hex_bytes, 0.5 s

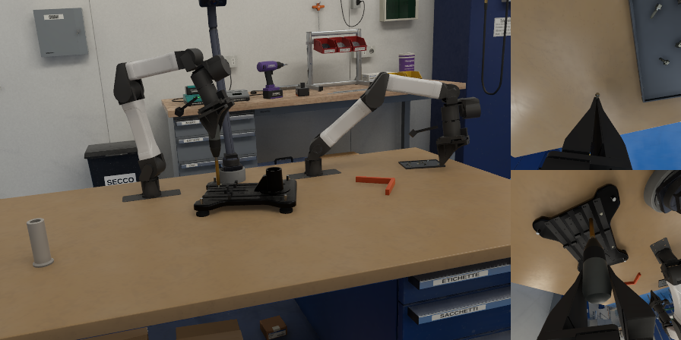R -150 274 1506, 38 92 -12, 28 1 96, 37. L 637 452 1643, 7 98 -16, 52 10 85, 1. Camera 1251, -2 26 97, 100 6 0

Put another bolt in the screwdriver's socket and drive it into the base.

8067FB81380480A800A2572C2A388597D7E874AFFF
